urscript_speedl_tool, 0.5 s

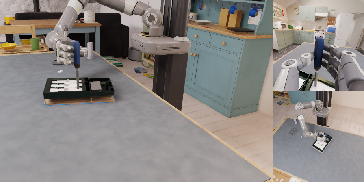R -252 277 1083, 55 3 -84, -84 -2 -55, 21, tips 0 -24 175, 30 22 178, 0 21 178, -30 20 178. Base. Camera 490, 2 37 93, 100 -5 0

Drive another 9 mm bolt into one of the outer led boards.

speedl(in_tool([-0.015, 0.000, 0.000, 0.00, 0.00, 0.00]), a=5)
rq_move(245)
set_thumb([0.000, 0.000, 0.000])
set_index([0.000, 0.000, 0.000])
set_middle([0.000, 0.000, 0.000])
set_ring([0.000, 0.000, 0.000])
set_base([0.000, 0.000, 0.000])
